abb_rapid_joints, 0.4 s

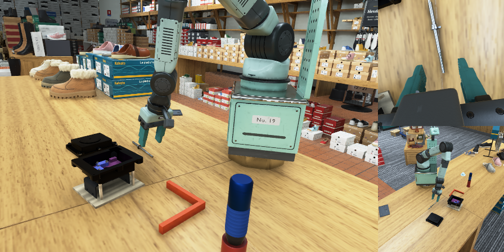R joints -50 52 -22 131 27 -6 50, 349 95 60, 27 -22 -94, -64 -77 0, 53. Camera 81 870 389, 17 -93 -32, -98 -19 4
MoveAbsJ [-50.3,51.5,-21.5,131.2,27.1,-6.5,49.9], vmax, fine, tool0;
g_MoveTo 52.8;

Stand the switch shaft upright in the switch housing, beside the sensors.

g_MoveTo 49.8;
